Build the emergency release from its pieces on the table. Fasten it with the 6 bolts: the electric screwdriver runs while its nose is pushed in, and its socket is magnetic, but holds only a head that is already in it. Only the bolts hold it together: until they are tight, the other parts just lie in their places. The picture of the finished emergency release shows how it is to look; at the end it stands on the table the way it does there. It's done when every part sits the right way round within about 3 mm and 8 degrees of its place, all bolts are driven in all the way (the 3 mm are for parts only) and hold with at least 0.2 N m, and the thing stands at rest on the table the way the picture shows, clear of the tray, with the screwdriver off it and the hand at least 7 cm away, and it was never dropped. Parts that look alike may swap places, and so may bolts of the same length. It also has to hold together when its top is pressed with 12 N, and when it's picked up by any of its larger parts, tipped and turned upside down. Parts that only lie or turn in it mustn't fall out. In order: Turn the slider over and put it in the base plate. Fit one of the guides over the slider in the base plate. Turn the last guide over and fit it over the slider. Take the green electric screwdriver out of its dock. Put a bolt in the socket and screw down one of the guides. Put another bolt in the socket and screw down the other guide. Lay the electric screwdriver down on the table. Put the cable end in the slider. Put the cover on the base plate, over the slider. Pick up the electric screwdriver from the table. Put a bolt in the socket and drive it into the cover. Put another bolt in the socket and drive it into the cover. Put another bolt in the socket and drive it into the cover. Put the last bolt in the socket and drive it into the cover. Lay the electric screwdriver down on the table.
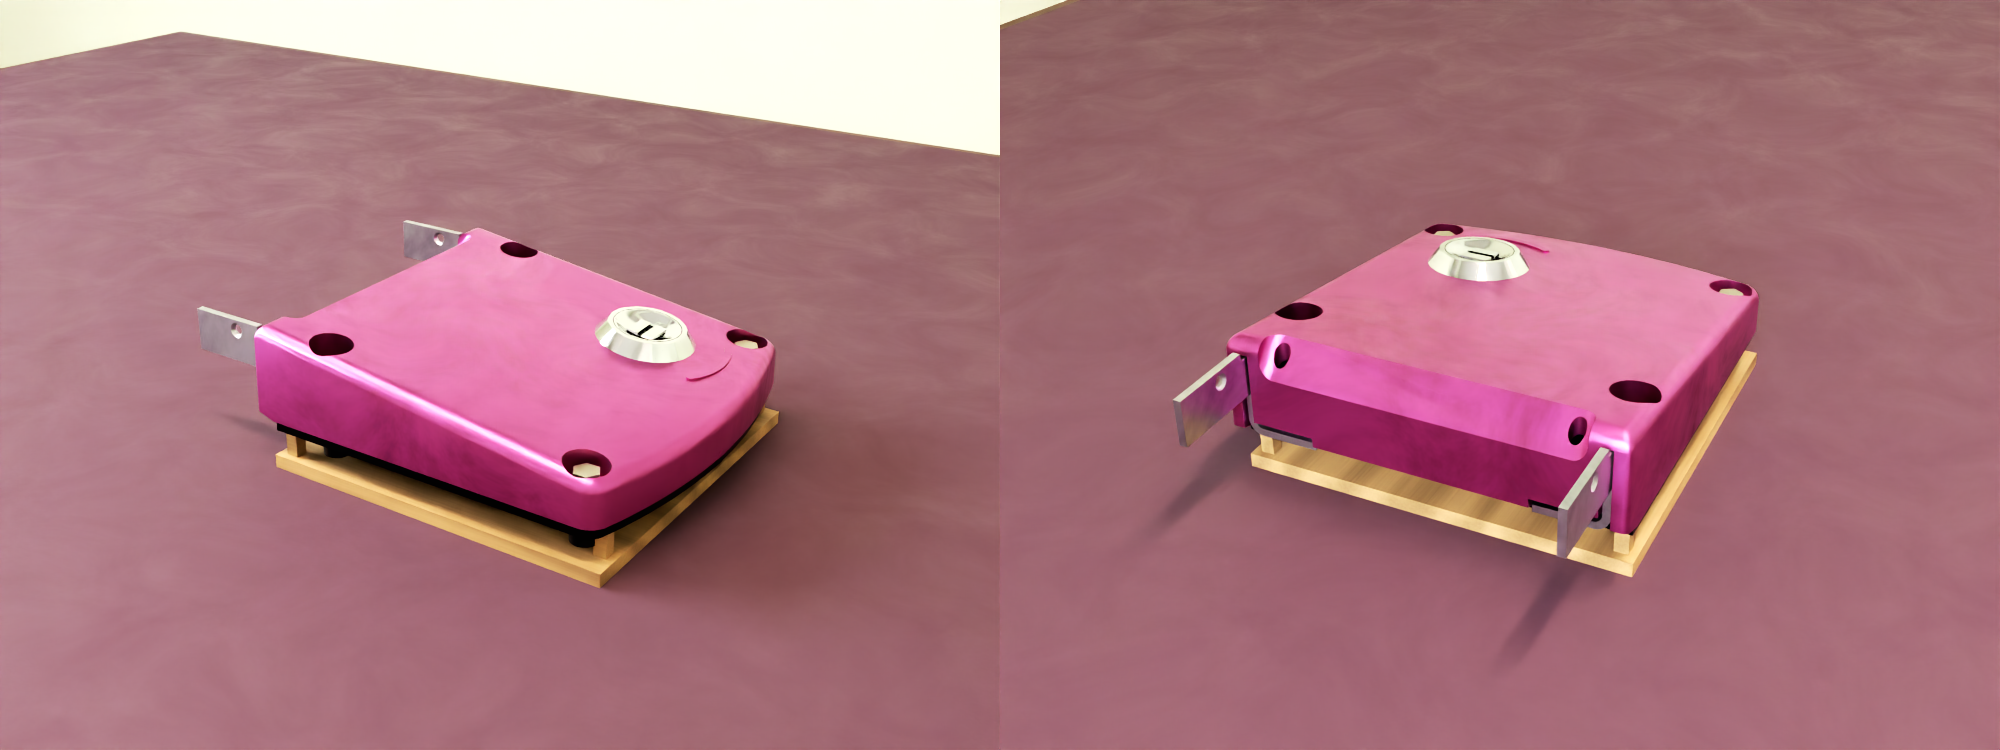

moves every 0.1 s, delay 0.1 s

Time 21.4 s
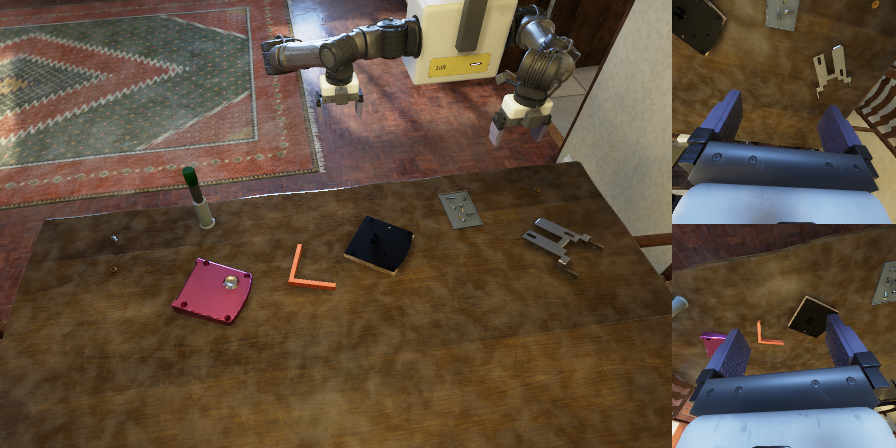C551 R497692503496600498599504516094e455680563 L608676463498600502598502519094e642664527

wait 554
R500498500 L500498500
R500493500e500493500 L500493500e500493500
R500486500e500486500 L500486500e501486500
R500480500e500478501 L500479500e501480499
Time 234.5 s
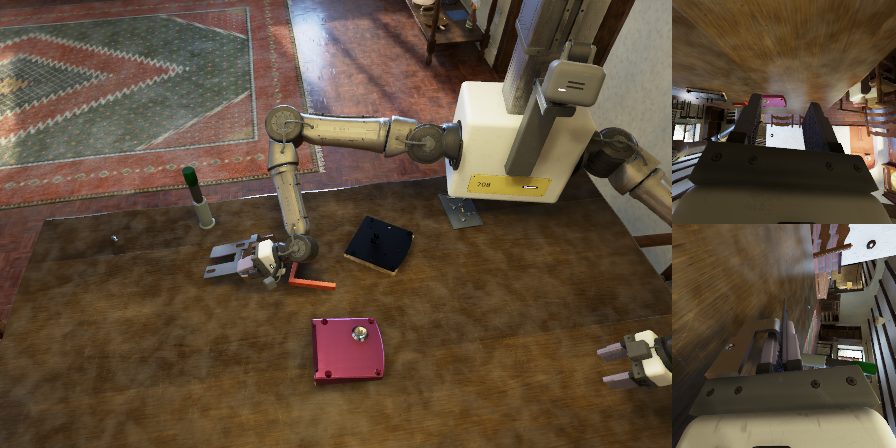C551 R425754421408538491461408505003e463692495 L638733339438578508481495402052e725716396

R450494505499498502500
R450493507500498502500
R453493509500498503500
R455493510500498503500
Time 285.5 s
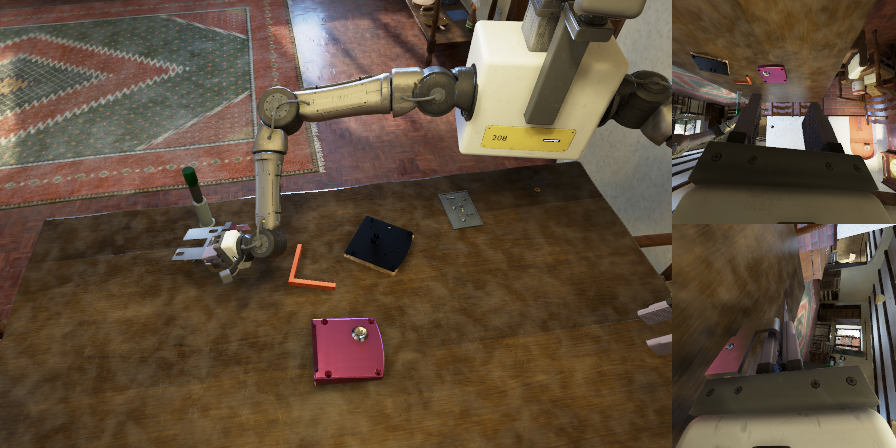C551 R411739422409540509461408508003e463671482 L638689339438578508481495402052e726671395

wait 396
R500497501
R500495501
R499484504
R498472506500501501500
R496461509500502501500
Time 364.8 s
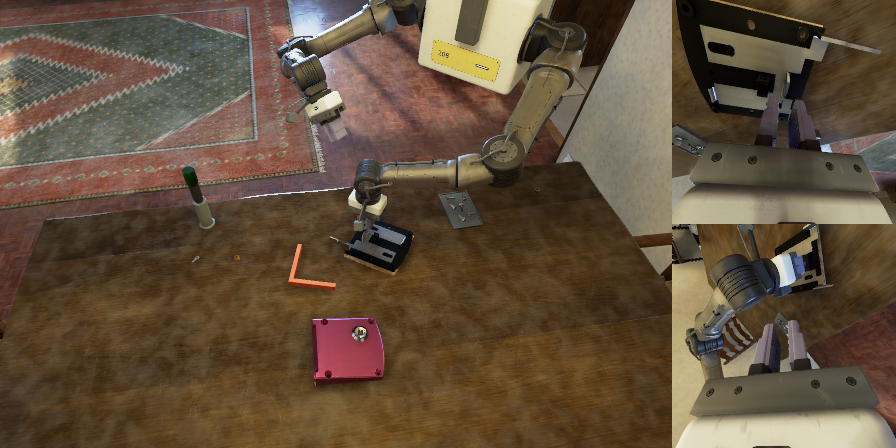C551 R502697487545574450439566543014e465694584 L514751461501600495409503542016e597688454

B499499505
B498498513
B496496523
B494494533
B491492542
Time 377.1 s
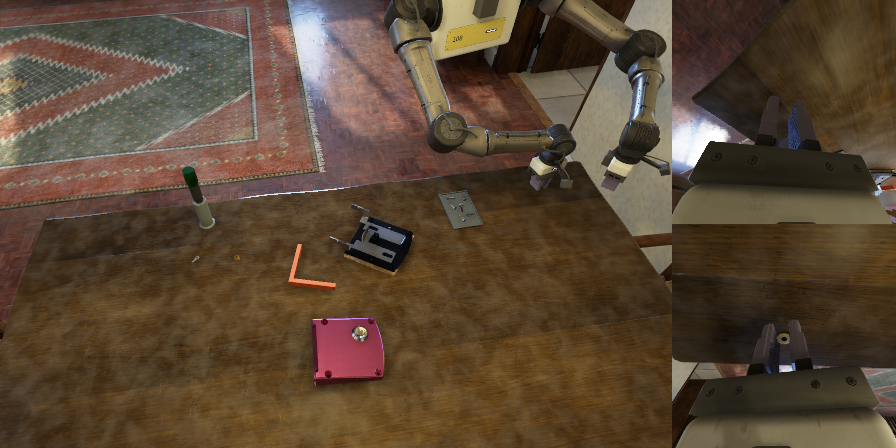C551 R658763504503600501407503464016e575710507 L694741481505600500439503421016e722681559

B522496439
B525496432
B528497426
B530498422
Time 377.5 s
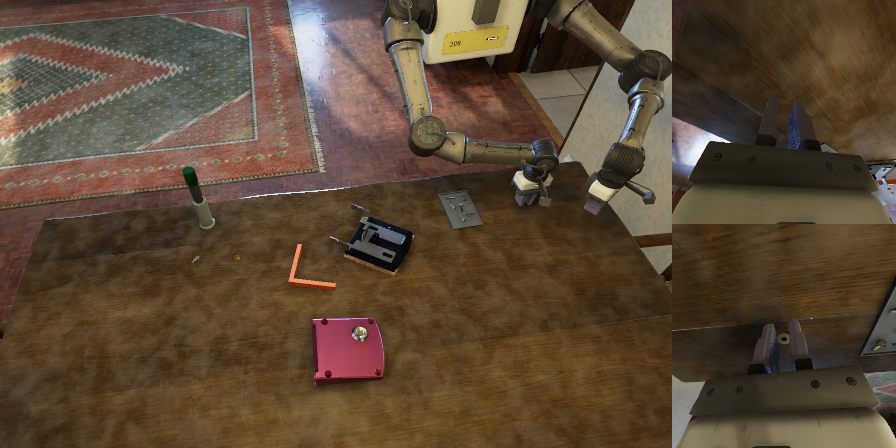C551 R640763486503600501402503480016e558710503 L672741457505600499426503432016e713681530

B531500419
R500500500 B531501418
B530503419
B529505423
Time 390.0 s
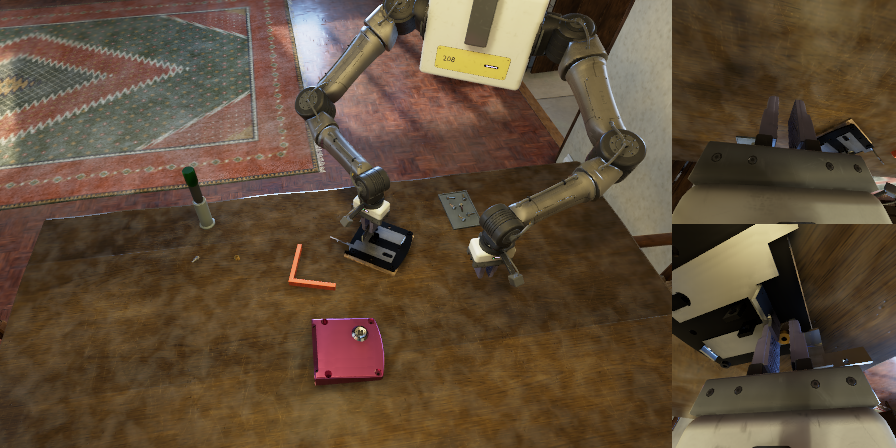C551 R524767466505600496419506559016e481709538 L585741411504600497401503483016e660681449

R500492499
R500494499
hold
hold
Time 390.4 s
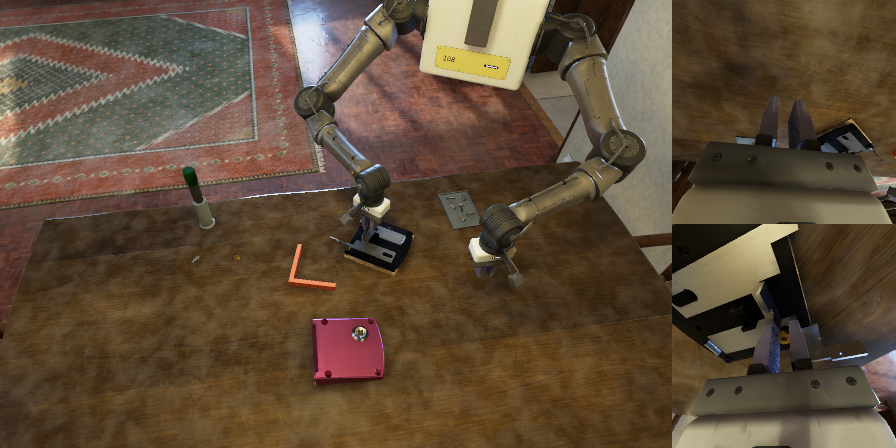C551 R524765466505600496419506559016e480708538 L585741411504600497401503483016e660681449

R500500500
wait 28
R500501500498500501500
R500503500496500502500
R500505500495500503500
R500505500495500503500
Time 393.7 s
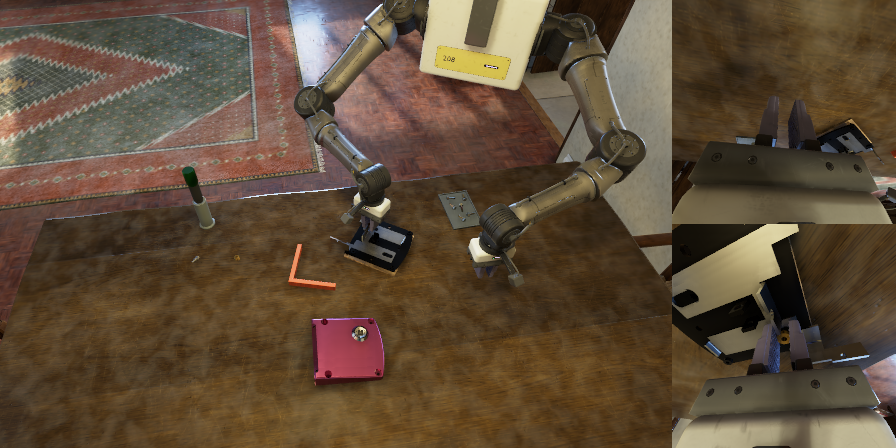C551 R524765466503600493419506559016e480708539 L585741411504600497401503483016e660681449

R500504500
hold
hold
hold
hold
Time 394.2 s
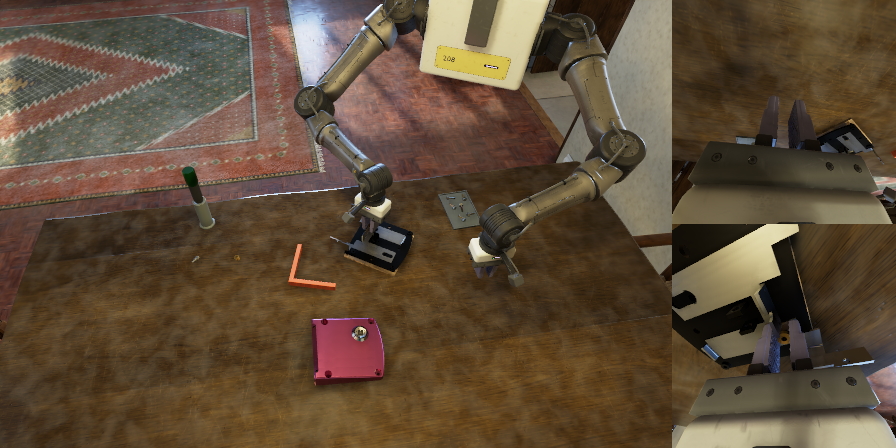C551 R524767466501599489419507558016e480709540 L585741411504600497401503483016e660681449

hold
R500501500
hold
R501501501
R501500501499500500500
R501500502
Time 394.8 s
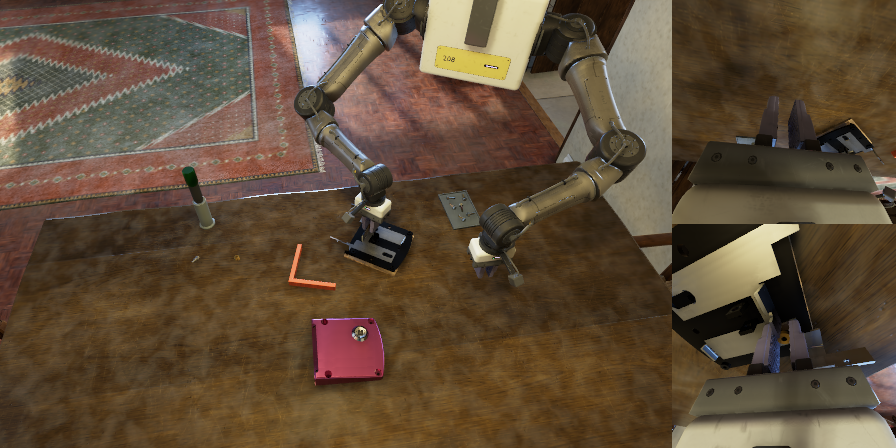C551 R524767466501599489419507558016e480709540 L585741411504600497401503483016e660681449

R500501502500500500500
R500501501502500499500
R500501500503500499500
R500501500503500499500
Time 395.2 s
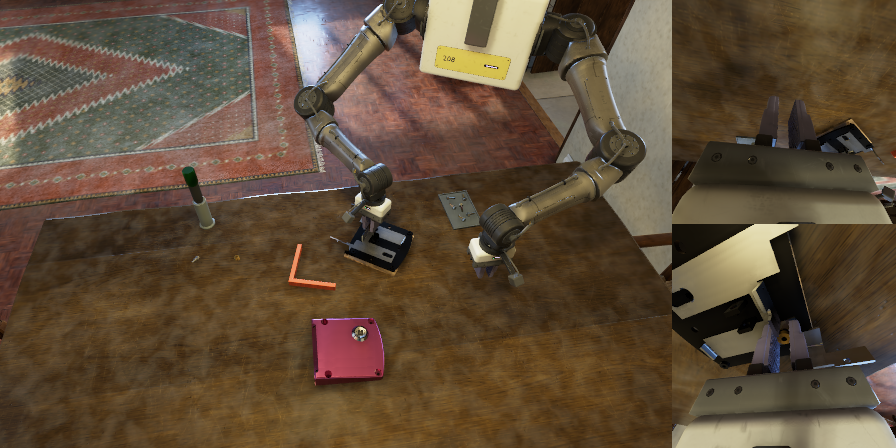C551 R524767466502600490419507558016e480709540 L585741410504600497401503483016e660681449

R499502500503500498500
R499502500503500498500
R499502500503500499500
hold
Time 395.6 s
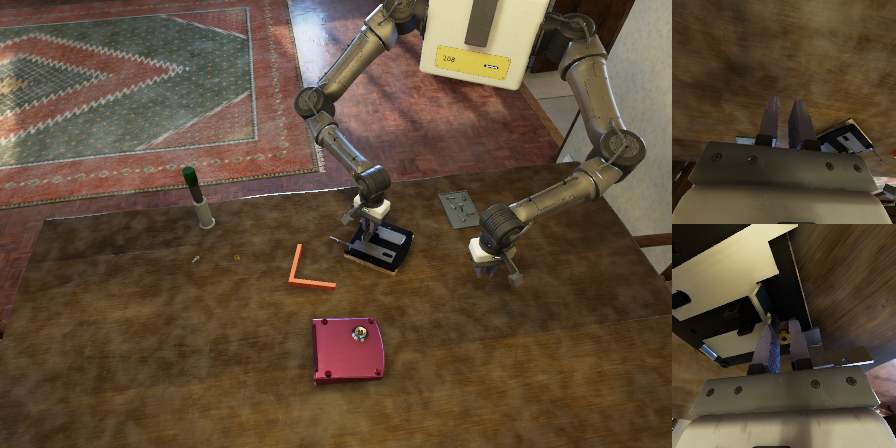C551 R524767466504600495419506559016e481709539 L585741411504600497401503483016e660681449

R500503500
hold
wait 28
R501499501
R501496501
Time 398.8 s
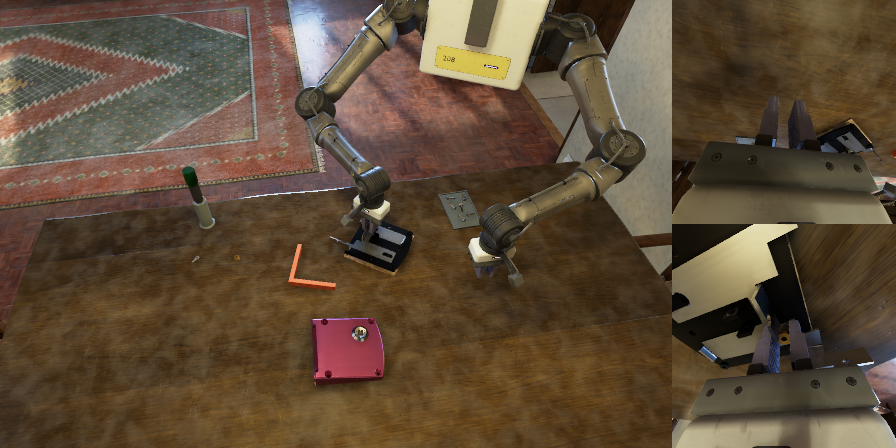C551 R524767466504600495419506559016e481709539 L585741411504600497401503483016e660681449

R501493500
R500491500
hold
R500498500
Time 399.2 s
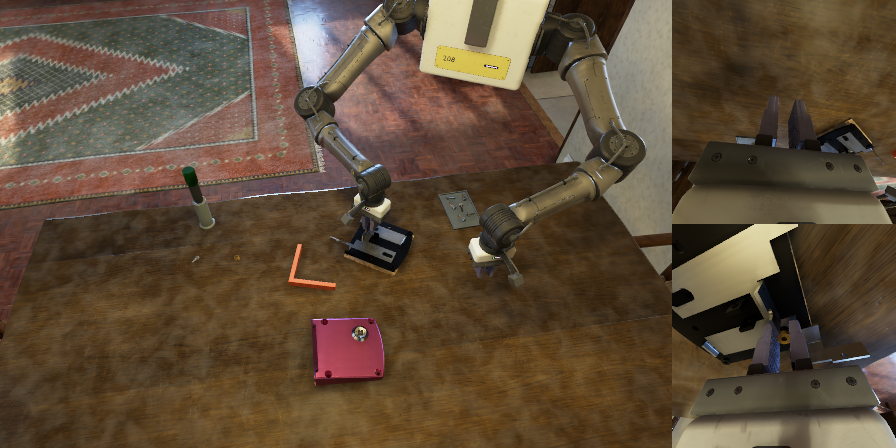C551 R524765467504600496419506559016e480708539 L585741411504600497401503483016e660681449

hold
hold
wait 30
R500501500502500499500
R501503500505500497500
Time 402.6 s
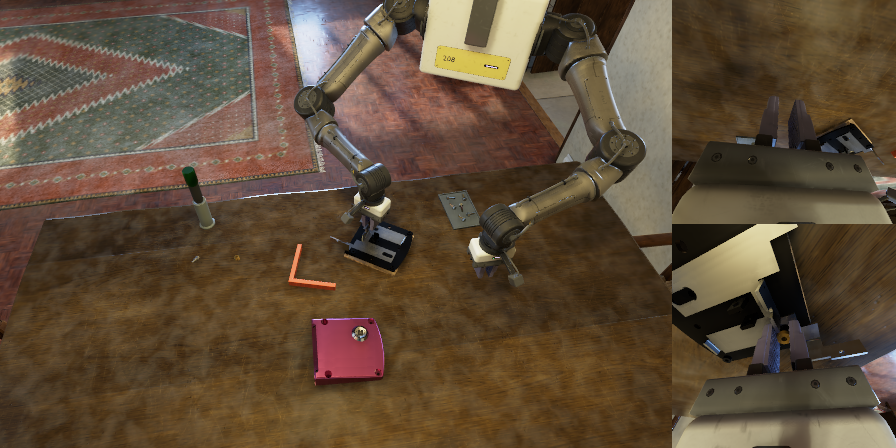C551 R524765467504600496419506559016e480708539 L585741411504600497401503483016e660681449

R501505499505500497500
R500505500504500498500
R499503501503500499500
hold
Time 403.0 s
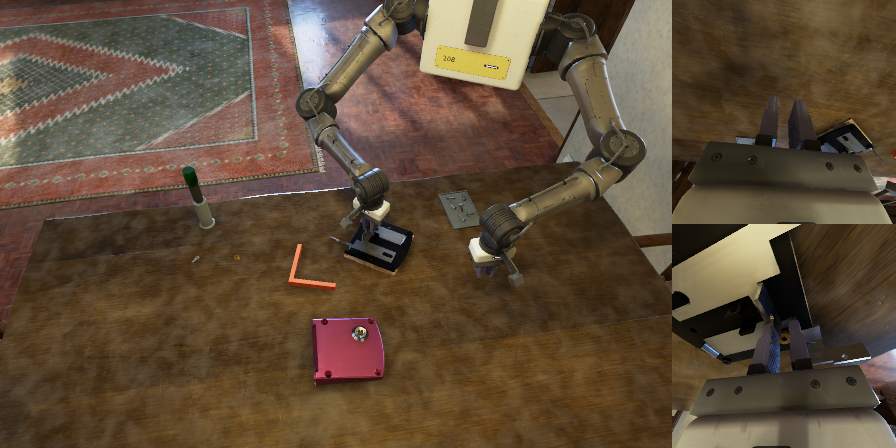C551 R525766467508600502419505559016e482708537 L585741411504600497401503483016e660681449

hold
R500500499
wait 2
R500502500
R500503499
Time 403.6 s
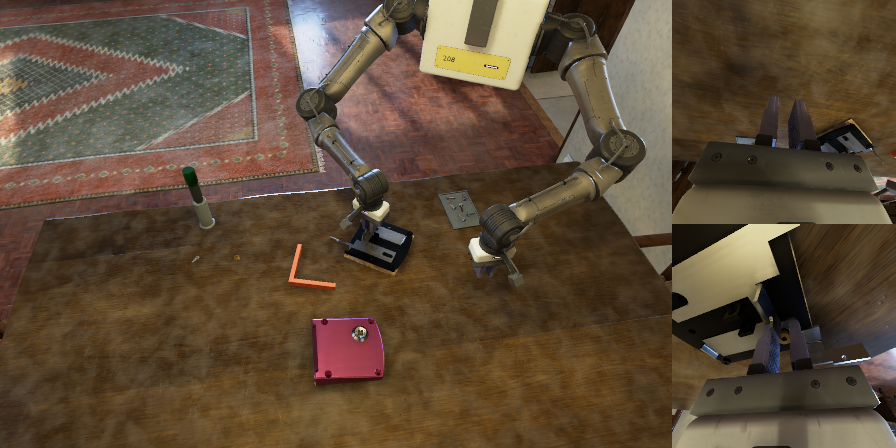C551 R525767467508600503419505559016e482708537 L585741411504600497401503483016e660681449

hold
R499501498
hold
R499501498499500501500
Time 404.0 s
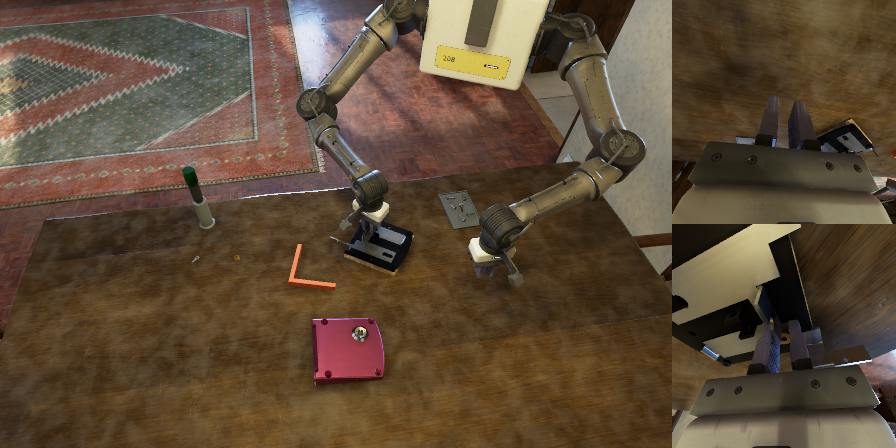C551 R524767466508600503419505559016e482709536 L585741411504600497401503483016e660681449

R500501499498500501500
R500501500497500501500
R501501501497500501500
R501501501497500502500
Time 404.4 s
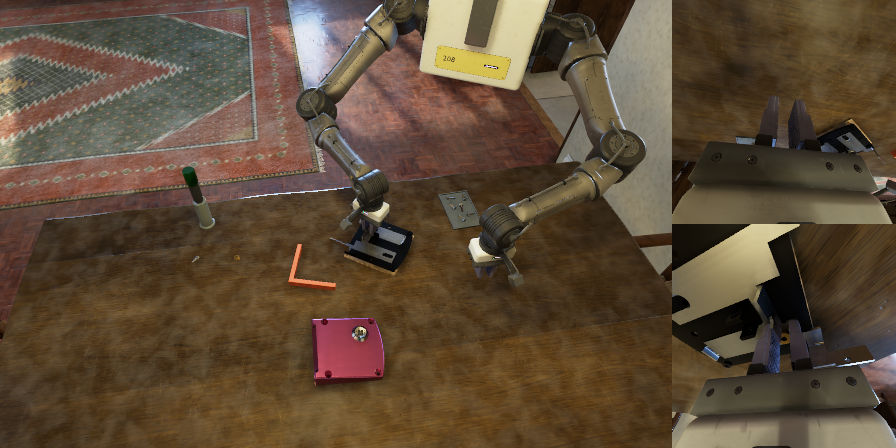C551 R524767466506600499419505559016e482709537 L585741411504600497401503483016e660681449

R501501502497500502500
R500501502497500501500
hold
R500501501
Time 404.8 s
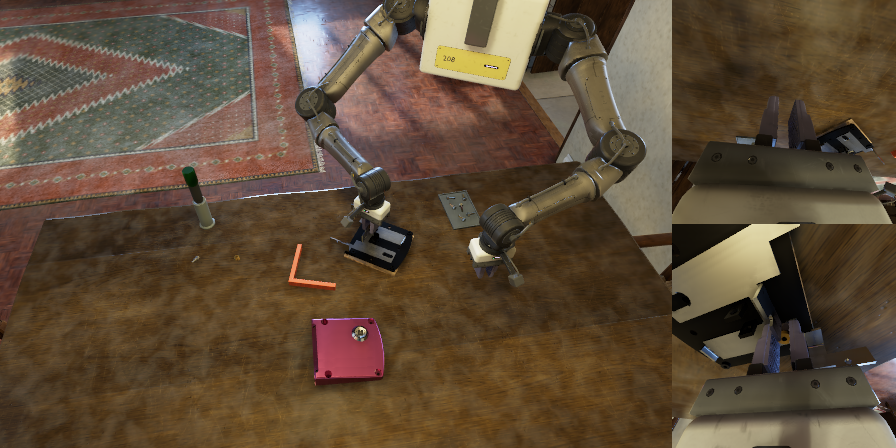C551 R524767466505600496419506559016e481709539 L585741411504600497401503483016e660681449

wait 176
R500502501
hold
R501502502
hold
hold
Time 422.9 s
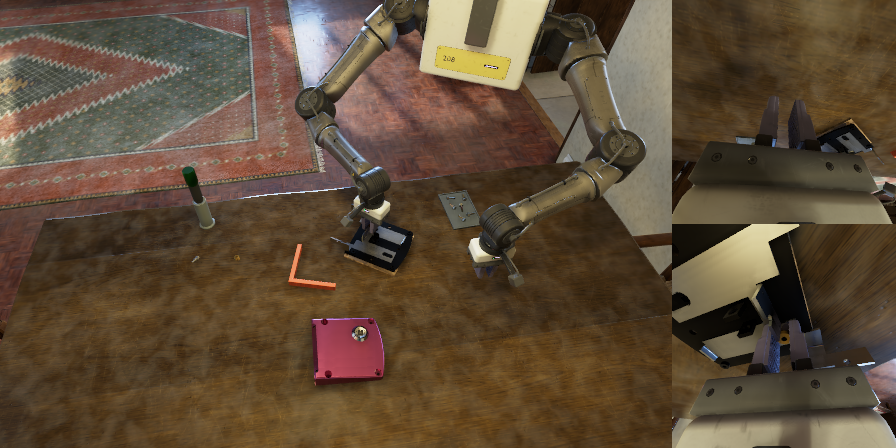C551 R524767466504600496419506559016e481709539 L585741410504600497401503483016e660681449

hold
hold
hold
hold
hold
hold
hold
hold
hold
hold
hold
hold
hold
R500502501
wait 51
R501502500500500500515
R501502500500500500507
hold
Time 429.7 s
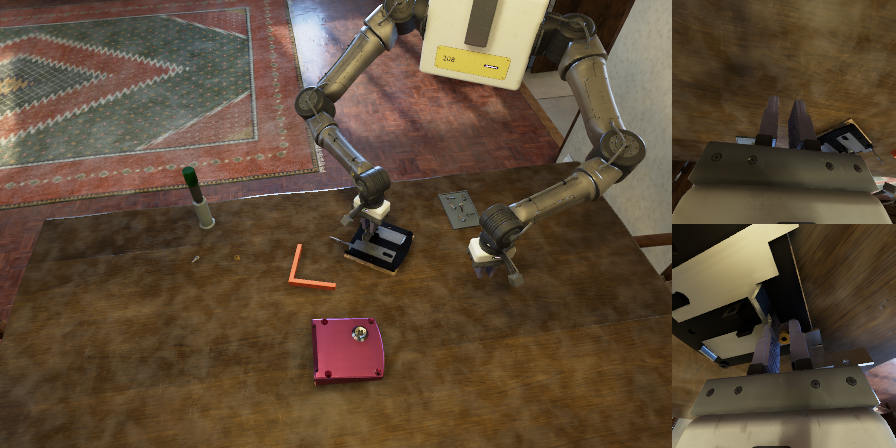C551 R524767467504600495419506558016e481709539 L585741411504600497401503483016e660681449

hold
hold
hold
R500502501
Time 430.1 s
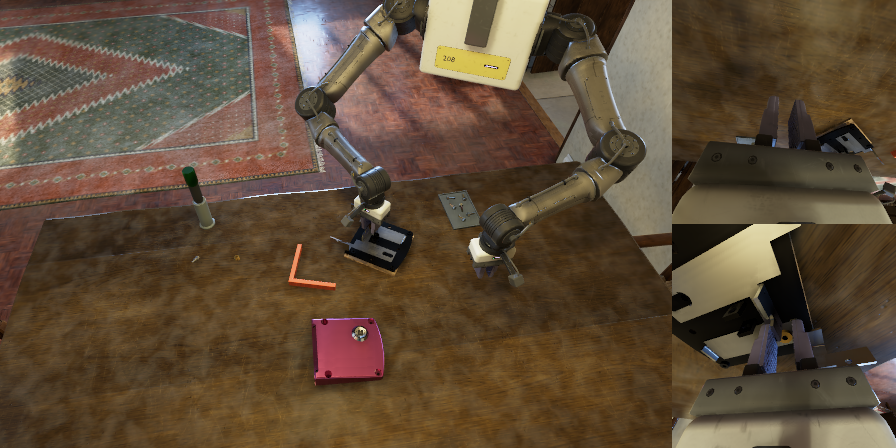C551 R525767466504600496419506558023e481709539 L585741410504600497401503483016e660681449

R500501501
R500500501 L500498501
R500495501 L500492500
R500487500 L501483500
R499476499 L501478499
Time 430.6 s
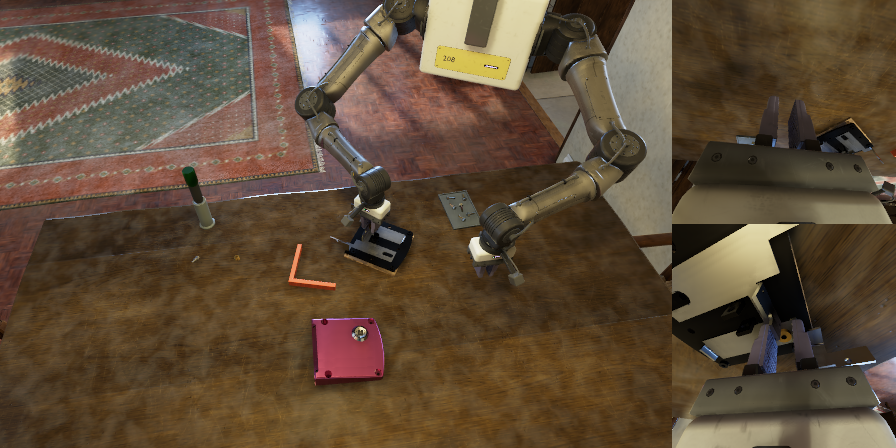C551 R525767467504600496419506558023e481709539 L585739411504600497401503483016e660680449

R499468499 L500476499
R499462500 L500482500
R499458500 L500490501
R500455500 L500496501
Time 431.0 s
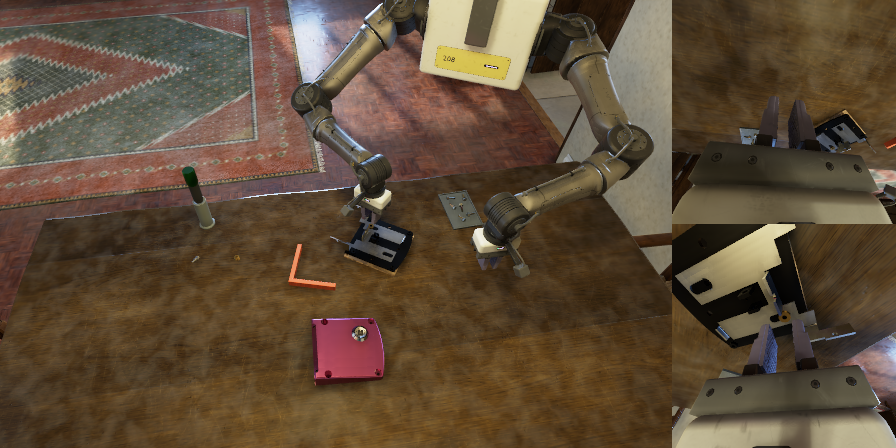C551 R524755467504600495419506559023e478704538 L586731410503600496401503483016e661676448

R500453499
R500451499
R501450500
R501455500
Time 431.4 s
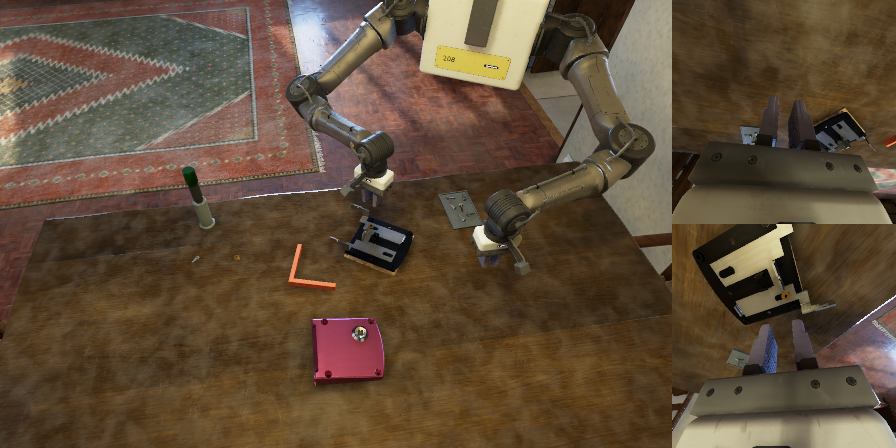C551 R524732467504600495419507559023e474694535 L586730411504600497401503483016e661676448

R500463499e496479491
R500476499e496480493
R500487500
R500495500e498491498
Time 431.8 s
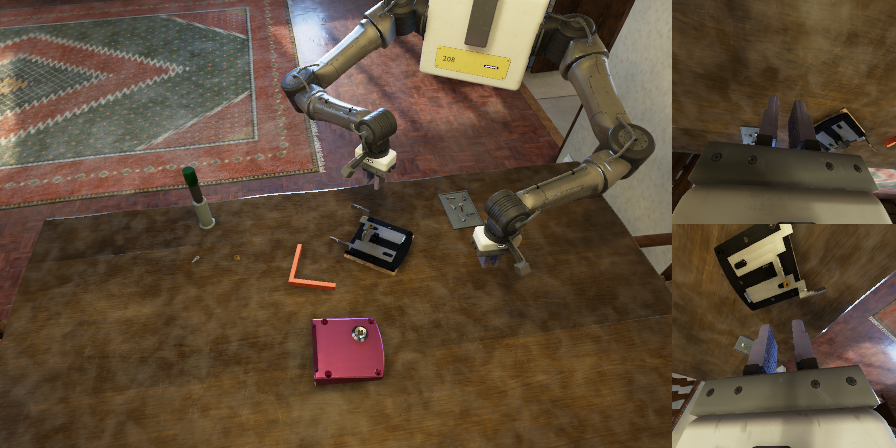C551 R525719466504600495419506559023e473688532 L586730411504600497401503483016e661676448

hold
hold
hold
hold
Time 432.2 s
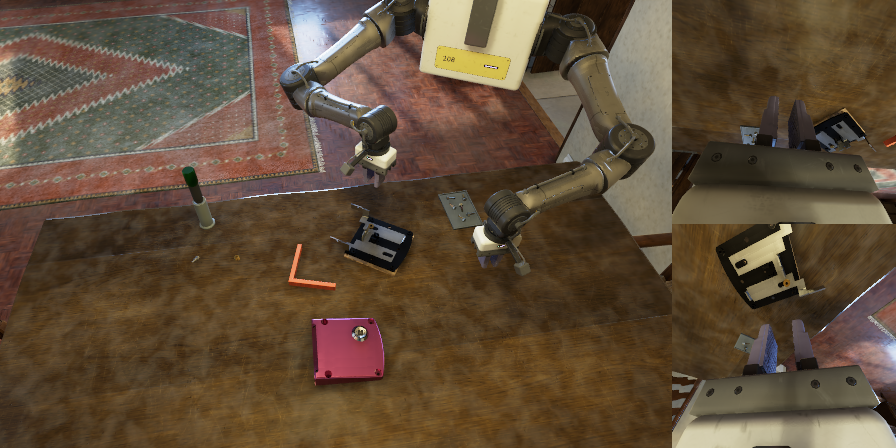C551 R525718466505600496419506559023e472686532 L586730411504600497401503483016e661676448

R500501500 L500501499
R500505500 L500505499
R500512500e500511499 L500512500e500511500
R500520500e500520499 L500520501e501519500
R501526501e500528498 L500526501e501526499
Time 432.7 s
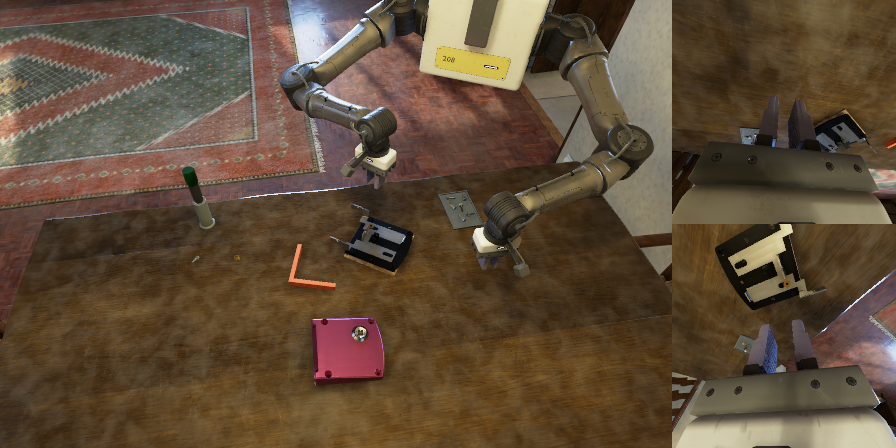C551 R524722466505600495419506559023e472690532 L585733410504600497401503483016e661680448

R501529500e500530499 L500528500e501529499
R500532500e500533499 L500532500e500533499
R499533500e499534498 L500534500e501534499
R500532500e498533497 L500533500e501534498
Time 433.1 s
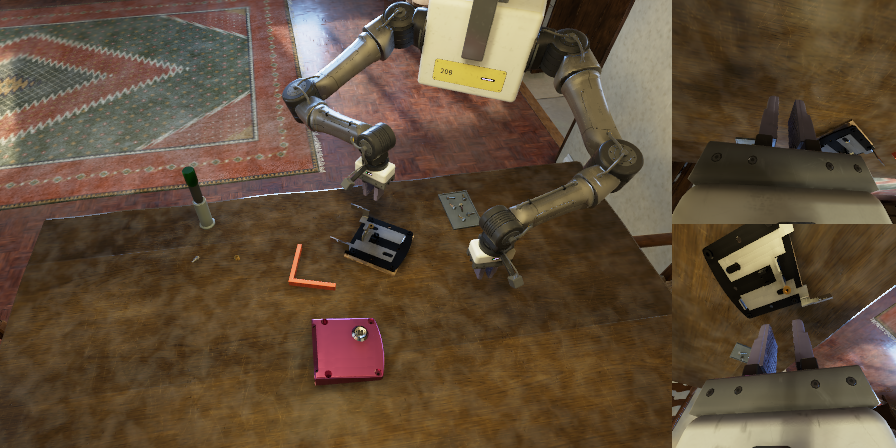C551 R525733466505600496419506559023e473700532 L586744411504600497401503483016e661690449

R500530500e497531497 L500529500e502530497
R500525500e496527496 L500525500e502526496
R500518500e495521496 L500518500e502520496
R500510500e495513495 L500510500e502512496
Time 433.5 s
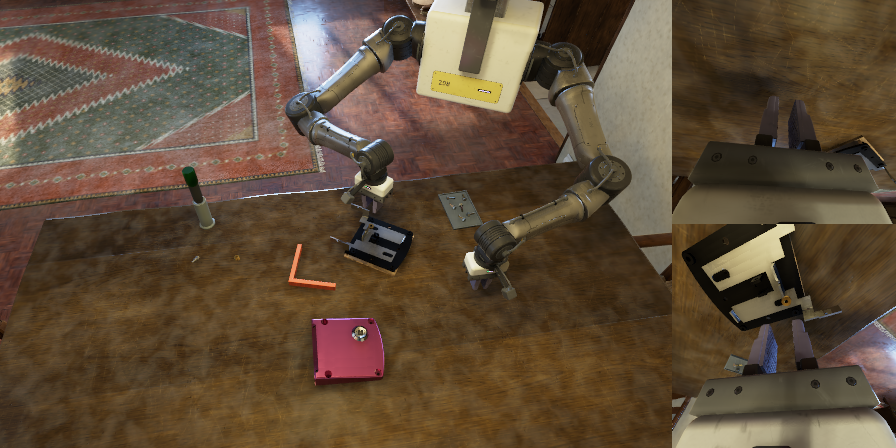C551 R525746466505600496419506559023e473714533 L586758411504600497401503483016e661704449

R499504500 L500504499
hold
hold
hold
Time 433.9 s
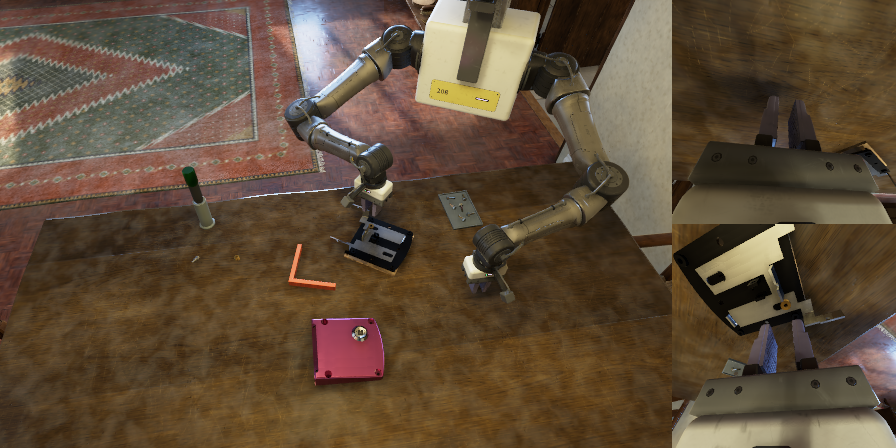C551 R524747466505600495419506559023e473715532 L586759411504600497401503483016e661705449

hold
hold
hold
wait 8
R498500499500501501500
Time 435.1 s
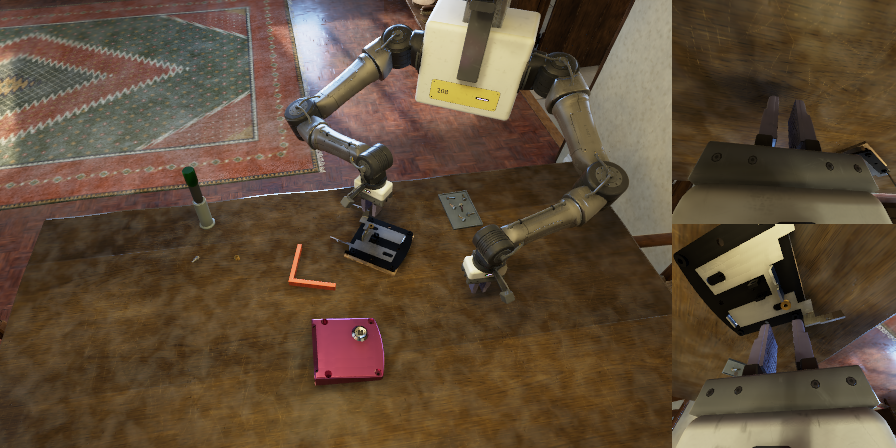C551 R525748466505600495419506559023e473715532 L586759411504600497401503483016e661705449

R492501498499501502505
R479504496496502504500
R465507493494503506500
R451508490491504509500
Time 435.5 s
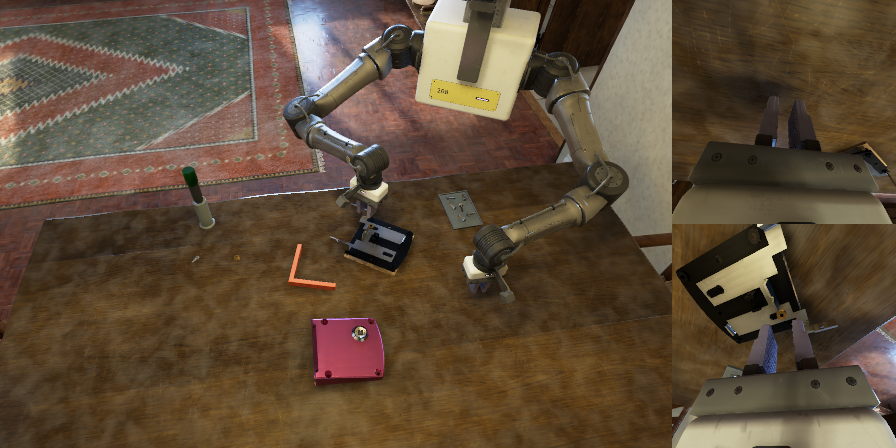C551 R519749465500600492420505560025e471715534 L586759410504600497401503483016e661705449

R443509487489504511500
R442509487489504511500
R444509487490504511500
R446508488490504511500
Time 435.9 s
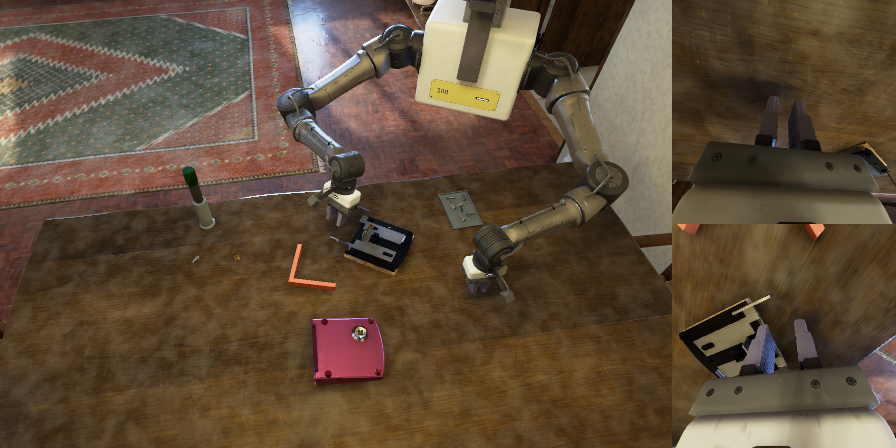C551 R495753460485596478423502564028e466713542 L586759411504600497401503483016e661705449

R445507488489504511500
R444506489489504510500
R445506489490504510500
R446507489489505511500
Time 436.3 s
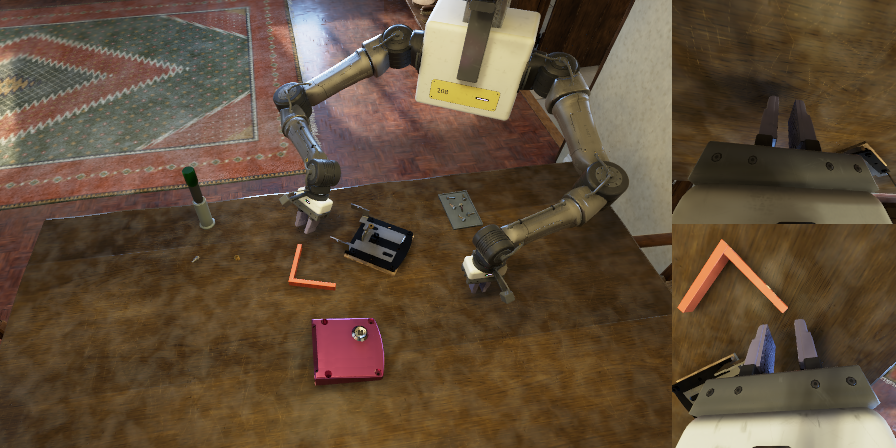C551 R472755455469589466427501568028e463712549 L586759411504600497401503483016e661705449

R446507488489505511500
R446507489489504511500
R445507489489504511500
R444509489489504511500
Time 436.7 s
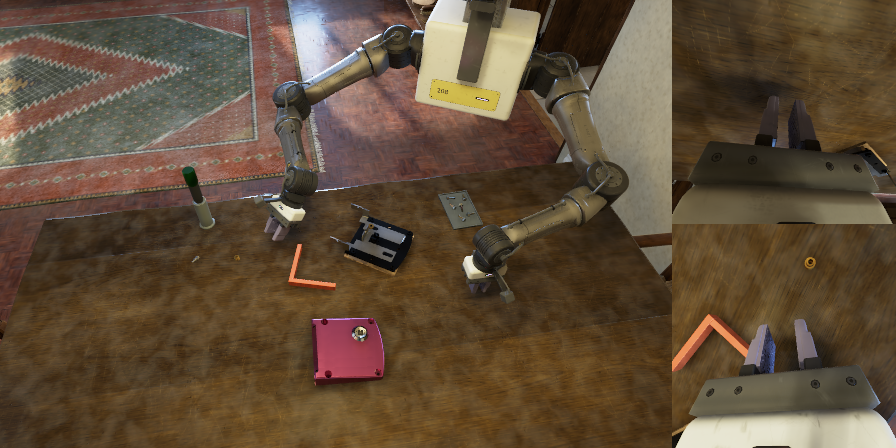C551 R449758450454577456431500573028e462713552 L586759411504600497401503483016e661705449

R446510489490504510500
R458512491493503507500
R473512493495502504500
R488509496
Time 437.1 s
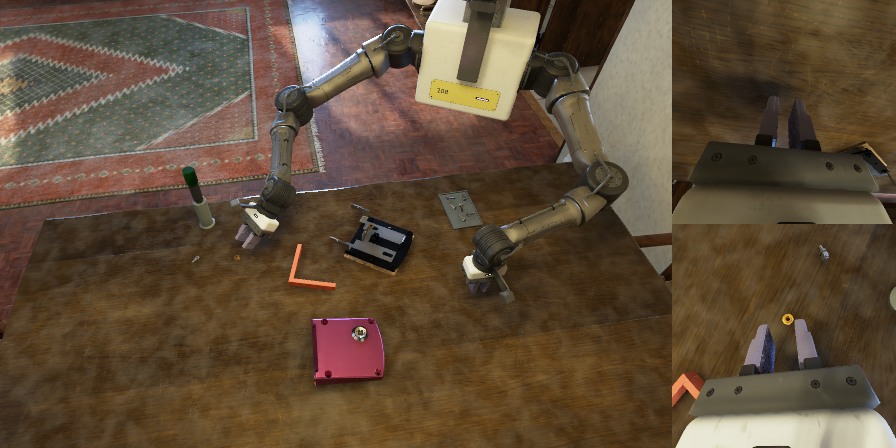C551 R428762446443566451435501576028e464716550 L586759411504600497401503483016e661705449

R496505498
R499502499
R500501499
hold
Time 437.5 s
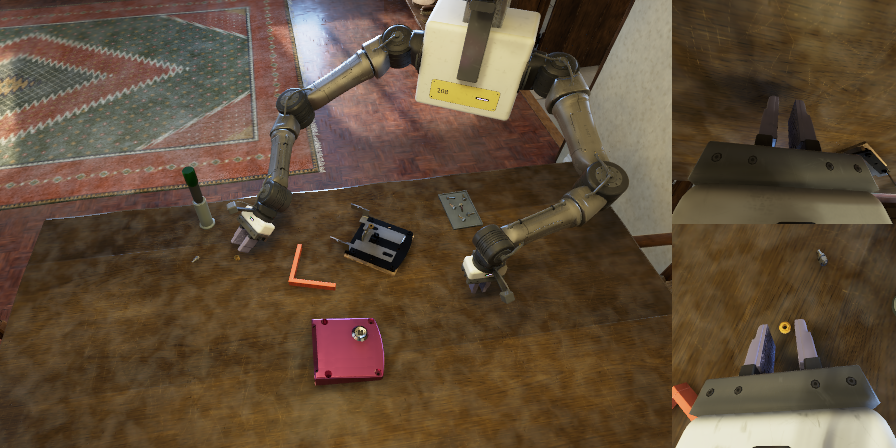C551 R426764445442565450435501576028e465717548 L586759411504600497401503483016e661705449

hold
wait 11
R499502499
R496505496500500501500
R491509492
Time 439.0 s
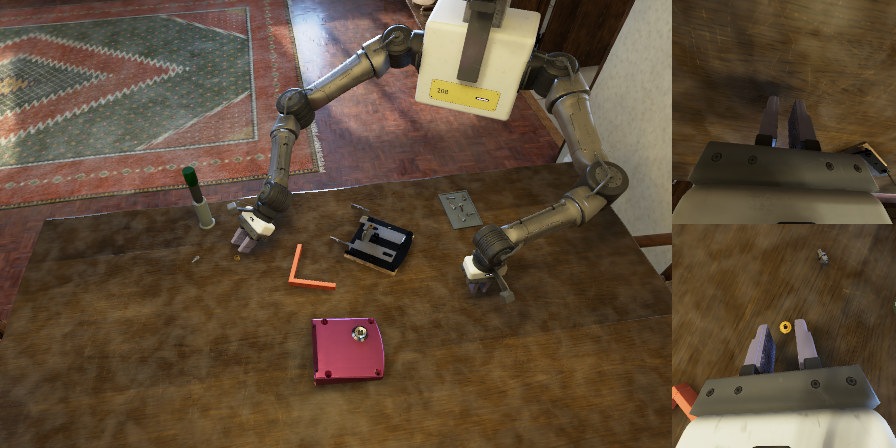C551 R426765444442565450435501576028e465718547 L586759411504600497401503483016e661705449

R489511490
R490511490500499500500
R492508493
R495505497
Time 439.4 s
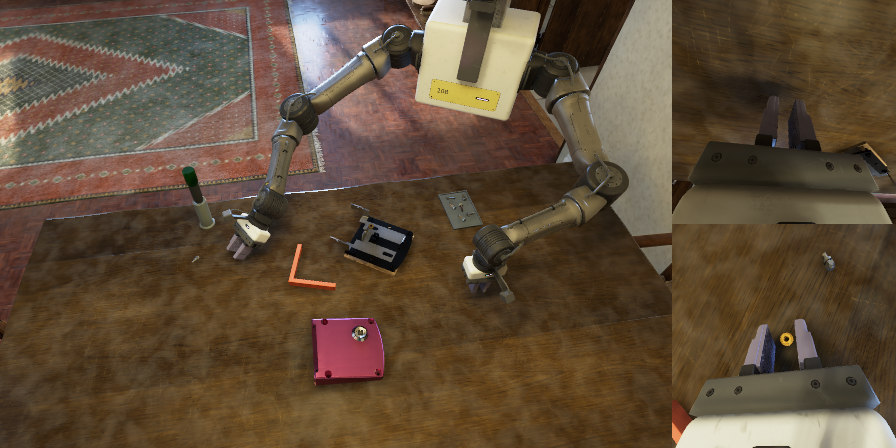C551 R422769441442564450435501576028e468719543 L586759410504600497401503483016e661705449

R498502499
hold
hold
R500500500500500500480
hold
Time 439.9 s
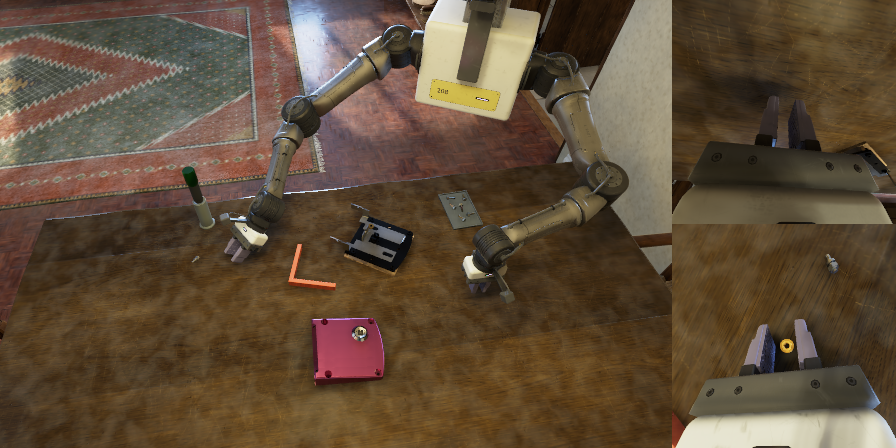C551 R421770440442564450435501576028e469719541 L586759411504600497401503483016e661705449

hold
hold
hold
hold
